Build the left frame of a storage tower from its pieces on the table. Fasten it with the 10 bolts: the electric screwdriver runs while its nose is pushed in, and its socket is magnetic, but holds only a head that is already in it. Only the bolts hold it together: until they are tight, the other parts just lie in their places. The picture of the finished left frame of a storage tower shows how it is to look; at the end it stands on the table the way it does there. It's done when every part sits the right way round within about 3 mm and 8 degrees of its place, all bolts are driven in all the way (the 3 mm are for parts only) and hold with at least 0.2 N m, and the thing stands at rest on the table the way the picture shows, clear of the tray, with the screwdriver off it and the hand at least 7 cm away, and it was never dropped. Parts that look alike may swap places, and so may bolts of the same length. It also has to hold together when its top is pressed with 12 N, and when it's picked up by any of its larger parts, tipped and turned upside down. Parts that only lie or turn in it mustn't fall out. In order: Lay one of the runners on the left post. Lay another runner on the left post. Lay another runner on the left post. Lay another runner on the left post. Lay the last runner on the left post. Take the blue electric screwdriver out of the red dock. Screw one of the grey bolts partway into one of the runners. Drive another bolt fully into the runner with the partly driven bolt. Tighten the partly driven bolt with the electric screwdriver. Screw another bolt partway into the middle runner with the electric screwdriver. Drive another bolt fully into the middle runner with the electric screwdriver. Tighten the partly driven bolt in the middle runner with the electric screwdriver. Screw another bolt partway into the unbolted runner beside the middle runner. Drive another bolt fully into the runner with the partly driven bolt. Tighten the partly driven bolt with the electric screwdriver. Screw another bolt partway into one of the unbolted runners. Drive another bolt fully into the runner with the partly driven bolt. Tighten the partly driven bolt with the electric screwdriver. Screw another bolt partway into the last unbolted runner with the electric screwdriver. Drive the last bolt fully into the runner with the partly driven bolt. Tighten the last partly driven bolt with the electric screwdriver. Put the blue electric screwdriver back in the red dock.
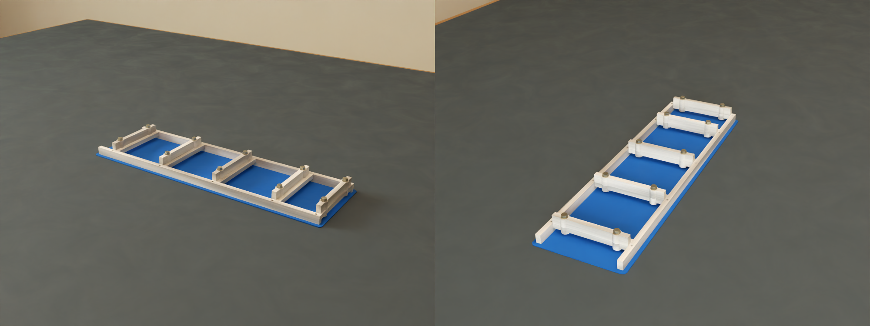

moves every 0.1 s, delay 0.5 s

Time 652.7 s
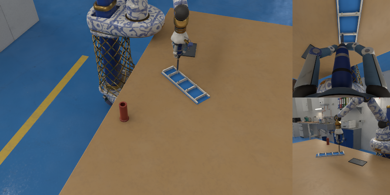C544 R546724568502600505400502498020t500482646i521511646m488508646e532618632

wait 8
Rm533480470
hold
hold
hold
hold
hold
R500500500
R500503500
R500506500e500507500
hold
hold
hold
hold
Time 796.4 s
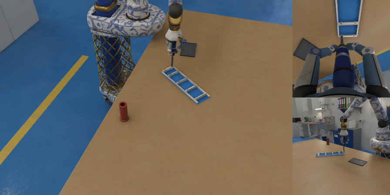C544 R540728579500600500400500498020t500482646i521510646m489509645e532611638

R499497499
R499497499
hold
hold
hold
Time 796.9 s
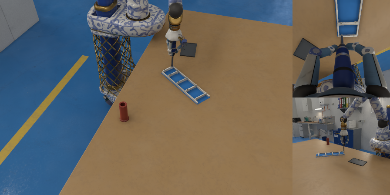C544 R540728579500600501400500498020t500482646i521510646m489509645e532611639

hold
hold
hold
hold
R503501500499500504500
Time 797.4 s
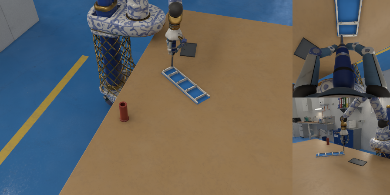C544 R539727579500600501400500498020t500482646i521510646m489509645e531611639

R508502501498500509500
R515504503496500514500
R519505504495500518500
R520505504495500520500
R521505504495500521500
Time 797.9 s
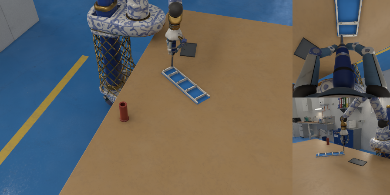C544 R539727579500600501400500498020t500482646i521510646m489509645e531611639

R521506504495500521500
R520507505495500520500
R514505503496500515500
hold
hold
